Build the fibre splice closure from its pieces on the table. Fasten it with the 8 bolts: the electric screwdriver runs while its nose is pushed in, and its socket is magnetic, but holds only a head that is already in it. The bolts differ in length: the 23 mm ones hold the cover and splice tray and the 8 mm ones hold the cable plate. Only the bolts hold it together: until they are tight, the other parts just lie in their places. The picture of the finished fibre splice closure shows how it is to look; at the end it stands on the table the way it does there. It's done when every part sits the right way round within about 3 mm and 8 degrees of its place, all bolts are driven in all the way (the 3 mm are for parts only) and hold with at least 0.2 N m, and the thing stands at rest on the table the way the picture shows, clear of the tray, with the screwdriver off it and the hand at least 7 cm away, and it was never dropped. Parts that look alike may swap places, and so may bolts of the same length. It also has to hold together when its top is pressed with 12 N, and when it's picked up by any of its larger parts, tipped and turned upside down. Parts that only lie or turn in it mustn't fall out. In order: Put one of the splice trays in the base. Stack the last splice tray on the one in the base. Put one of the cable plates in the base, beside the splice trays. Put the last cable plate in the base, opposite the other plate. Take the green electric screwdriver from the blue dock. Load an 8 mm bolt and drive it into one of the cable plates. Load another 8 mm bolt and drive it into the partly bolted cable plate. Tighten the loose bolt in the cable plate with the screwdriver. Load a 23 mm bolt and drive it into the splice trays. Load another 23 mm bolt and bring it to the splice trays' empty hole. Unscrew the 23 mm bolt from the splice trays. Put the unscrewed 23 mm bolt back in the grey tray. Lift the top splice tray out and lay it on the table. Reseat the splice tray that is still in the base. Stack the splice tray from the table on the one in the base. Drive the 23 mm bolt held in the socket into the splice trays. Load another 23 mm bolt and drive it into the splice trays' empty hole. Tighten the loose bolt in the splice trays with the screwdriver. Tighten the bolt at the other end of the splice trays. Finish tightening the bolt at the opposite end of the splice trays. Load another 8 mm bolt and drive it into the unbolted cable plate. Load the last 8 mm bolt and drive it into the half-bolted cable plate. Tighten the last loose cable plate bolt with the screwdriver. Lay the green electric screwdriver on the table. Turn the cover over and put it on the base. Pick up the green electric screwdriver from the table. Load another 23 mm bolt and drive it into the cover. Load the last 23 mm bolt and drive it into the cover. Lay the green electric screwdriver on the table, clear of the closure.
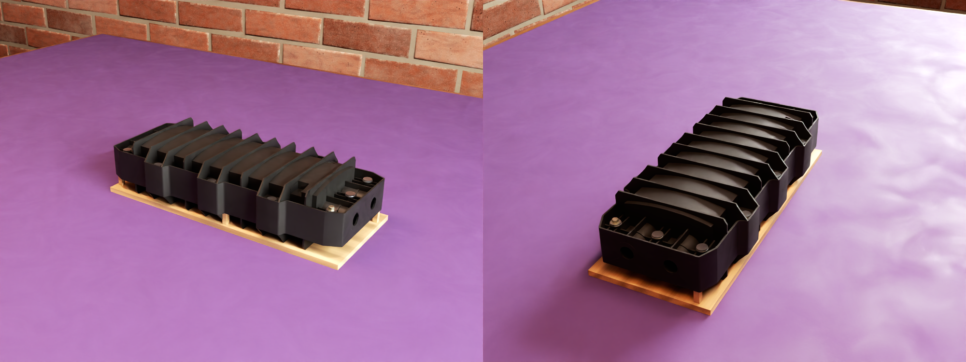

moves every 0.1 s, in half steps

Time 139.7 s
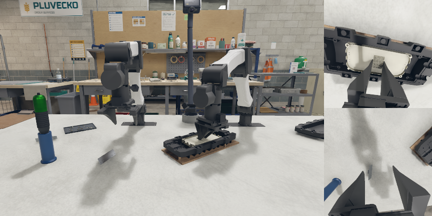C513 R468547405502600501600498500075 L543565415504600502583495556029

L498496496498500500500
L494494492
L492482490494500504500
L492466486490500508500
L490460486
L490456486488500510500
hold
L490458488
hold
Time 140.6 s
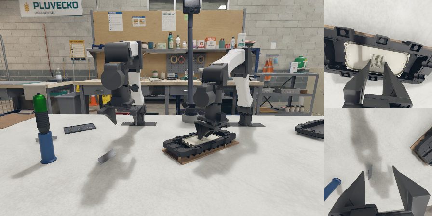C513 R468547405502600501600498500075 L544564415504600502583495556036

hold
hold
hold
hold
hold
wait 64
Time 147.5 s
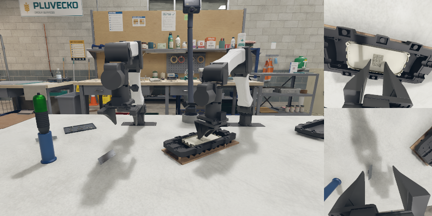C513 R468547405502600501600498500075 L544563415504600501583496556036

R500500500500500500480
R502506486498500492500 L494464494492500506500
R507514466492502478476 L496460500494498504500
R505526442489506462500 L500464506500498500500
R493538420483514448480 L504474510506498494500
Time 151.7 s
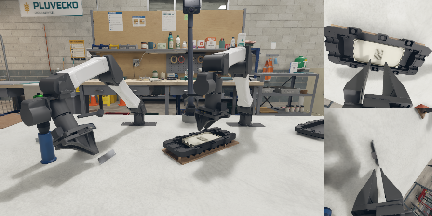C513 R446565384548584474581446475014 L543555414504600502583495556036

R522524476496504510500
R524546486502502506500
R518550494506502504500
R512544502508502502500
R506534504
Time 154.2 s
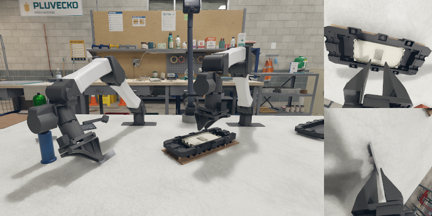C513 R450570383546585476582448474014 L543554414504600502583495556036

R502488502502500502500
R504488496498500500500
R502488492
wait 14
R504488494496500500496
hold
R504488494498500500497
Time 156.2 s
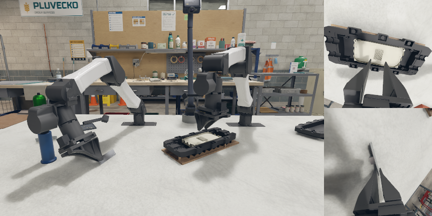C513 R449570383546586476582449474010 L543554414504600502583495556036

hold
R504488494498500500497
hold
hold
hold
hold
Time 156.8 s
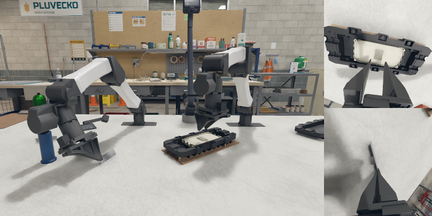C513 R450570383547585476581448474001 L543554414504600502583495556036

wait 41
L500512502
hold
hold
hold
hold
hold
hold
hold
hold
hold
hold
hold
hold
hold
R500488496498500502500 L500508504504496498503
R500470498496500502500 L498490510512492510500
R498448500494498502500 L498470518522484524497
R496434502494496504500 L504456522537472541500
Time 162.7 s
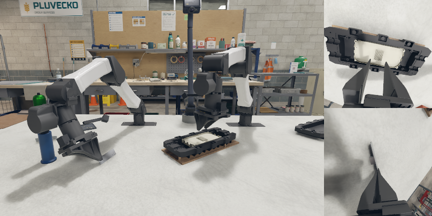C513 R450570383547585476581448474001 L543554414502600504582496557035

R494422504492494508500 L516444520549458553497
R504408498484482514500 L530426511559444563500
R520404494476470520500 L536408499561434571500
R546412487466452525500 L538398485555430577500
R572424481455436531500 L538396475549430577500
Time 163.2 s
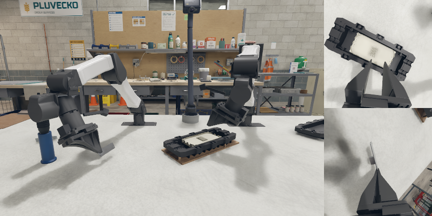C513 R451562382545586475585451483001 L551548414470590530562495578032

R598434484449424535500 L535410473537436569500
R612442492447416535500 L527428470525444558503
R614450500445414535500 L514454480515458542500
R612452500443412535500 L500474488505472528497
R606450504441414533500 L488488500500486518500
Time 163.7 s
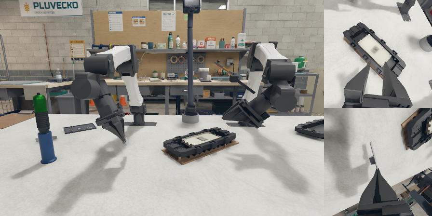C513 R474553383544586475587466535001 L559541410438572531535490593032

R606448508439414533500 L484492506498494510500
R606446514437414531500 L486490506
R606446520435414529500 L488484506
R606446524436414527500 L488482506496500506500
R604448526434414525500 L490480506496500506503
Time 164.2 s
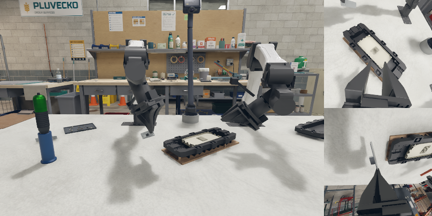C513 R496546389545585473560494580001 L558543411436570531534490594032

R604450522432414523500
R604454520428414521500 L492480504496500506497
R602462514428414519500 L492480504
R600470508426416519500
R602474504424416517500
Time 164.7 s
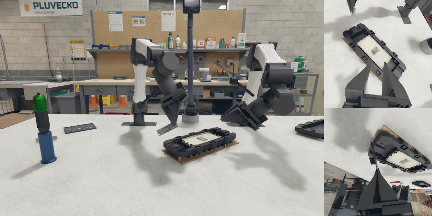C513 R517542397551581471512527596001 L558543411436570531534489593032

R604474506424416515500
R608472512422418515500
R610466520420418511500 L492480504496500506503
R609462530420420509500
R607462538420420507500 L492480504496500506497
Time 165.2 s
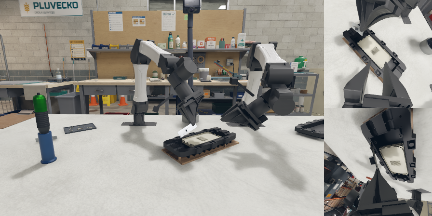C513 R534543404558576471469553579001 L558543411436570531534489593035

R601460546420422505500
R595462554422426503500
R583466562430432501500
R569470561440442499500
R551476551454456497500
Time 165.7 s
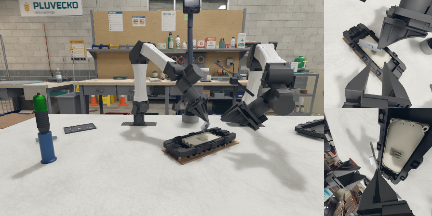C513 R552544418567570476438571533001 L558543411436570531534489593032

R531480539468470497500 L492480504496500506503
R518480522
hold
L492480504496500506497
R504476498
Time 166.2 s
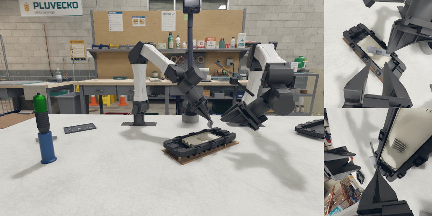C513 R555544424570569478434573518001 L558543411436570531534489593033

R504478498
hold
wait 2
L492480504496500506503
hold
hold
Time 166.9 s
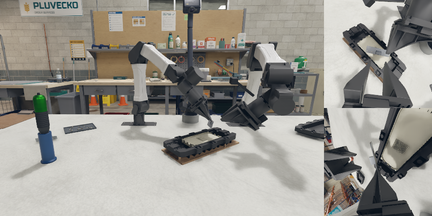C513 R556544423570568478434573518001 L558543411436570531534489593035

L492480504496498506497
hold
hold
hold
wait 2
L492480504496500504503
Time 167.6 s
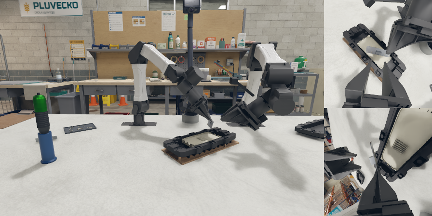C513 R556544423570568478434573518001 L558543411435570531534489594032

hold
L492480504494500504497
hold
hold
hold
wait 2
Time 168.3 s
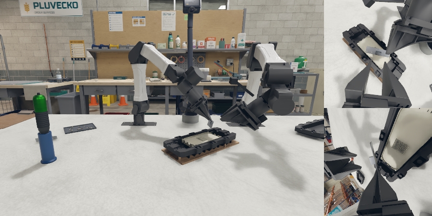C513 R556544423570568478434573518001 L558543411436570531534489593032

L494480502494498506503
hold
L494480502496498504497
hold
L494480504496500504497
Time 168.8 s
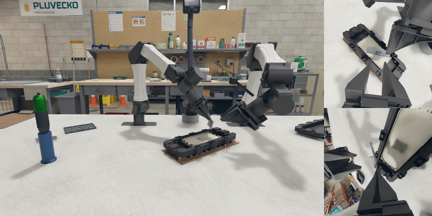C513 R556544423570568478434573518001 L558543411436570531534490593031

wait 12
L492482502
L486486500494498506500
L480488498492498506500
L470494499
L464496503492500504500
L462498509
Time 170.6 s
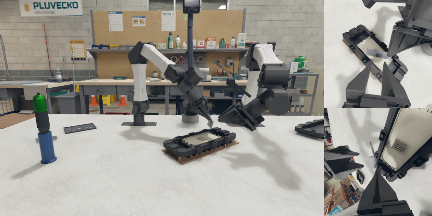C513 R556544423570568478434573518001 L555544411436570531535491593031

L462498511
L466500511494500506500
L470498511
L474496510494500506500
L478494508
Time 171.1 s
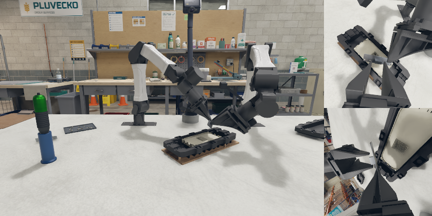C513 R556544423570568478434573518001 L550548414436570532536491593031

L482488508
L486486508496500506500
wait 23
L494490506498500500500
L500506504498498490500
L500508504500500488500
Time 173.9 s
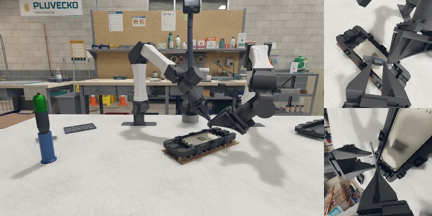C513 R555545424569569478434573518001 L550548414437571531536491593031

L496504504500500494500
L494498504498502498500
hold
hold
hold
hold
hold
hold
hold
hold
hold
hold
hold
L494496502498502500500
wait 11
L494496502498502500495
hold
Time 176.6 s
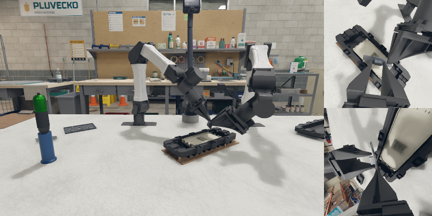C513 R555545424569569478434573518001 L549549414437571532536490593026

L494496502498502500495
hold
L496496500498502500495
hold
L496496502498502500495
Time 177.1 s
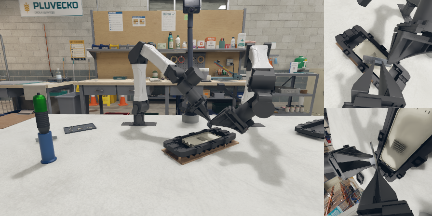C513 R555545424569569478434573518001 L549549415437571532536490593018

hold
L496496502498502500495
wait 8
R506474496490498494514
hold
hold
hold
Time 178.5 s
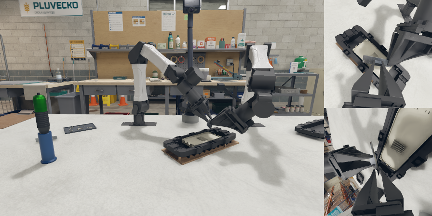C513 R555545424569569478434573518015 L549549415437571532536490593017

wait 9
R502478500492498496500
R494484508498496498500
R484486514502494502500
R474484518504494504500
R466476521
R462460519504494502500
R462446513500496498500
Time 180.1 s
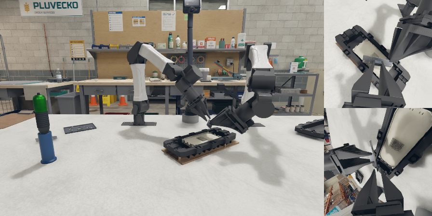C513 R552543425569570479433572518015 L549549415437571532536490593017

R468438509498498496500
R478440508496498494500
hold
hold
R498472502
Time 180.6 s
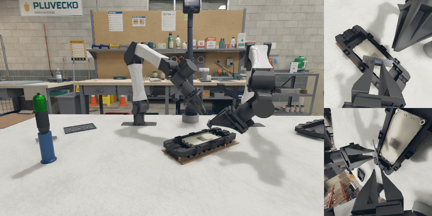C513 R548537426570568478434573518015 L549549415437571532536490593017

hold
hold
hold
hold
hold
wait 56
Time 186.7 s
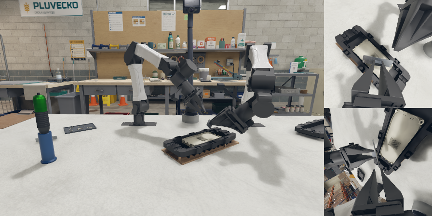C513 R548537426569569478434573518015 L549549415437571532536490593017

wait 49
L498498500
hold
hold
hold
R494484494500502498500 L498496502
R484496480504514502500 L496496502
R469500459508528504500 L496490504496502500500
R449494437510542504500 L500482502490504500500
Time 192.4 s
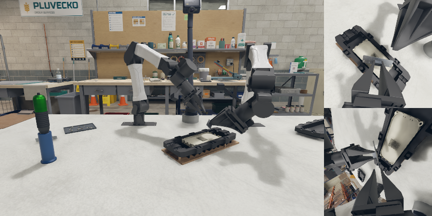C513 R547537425569569477434573520015 L549549415437571532536490593017

R430482415510554502500 L502480504482512498500
R412472396510564500500 L506482508472522497500
R398464390510570498500 L510486514458536495500
R390464392510574496500 L514488520444554495500
R384464400510574494500 L516488526430570493500
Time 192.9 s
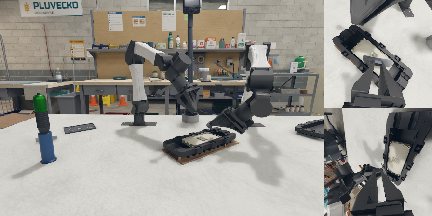C513 R533531408560568458447573542015 L550550416442575531545498589017

R380466408510574494500 L520488526420584493500
R376464416508572492500 L524486524414594490500
R371460422508572492500 L528486519414600488500
R367458430506572490500 L532486511416602486500
R361458437506574490500 L538484505418602485500
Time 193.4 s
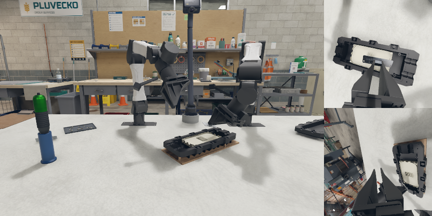C513 R512523392543565438472575560015 L552551421458588522581526552017

R355462445506574488500 L542480497422604483500
R353466453506574488500 L544476491424604481500
R349466461504572486500 L544472485428606479500
R348464471502572486500 L546472487434608475500
R346462481500572486500 L552478497445612471500
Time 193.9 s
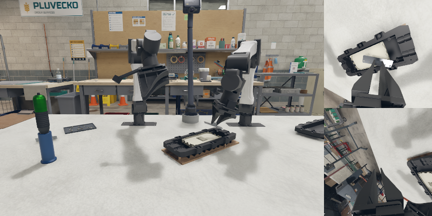C513 R489515383522562425501577564015 L556552422472596507596528496017

R348462487500572484500 L560494513459614463500
R348462495498572484500 L566510525475614460500
R350464503498572484500 L565532531489610456500
R352466515496572484500 L559548531499598456500
R352466525494572484500 L544554525499580462500
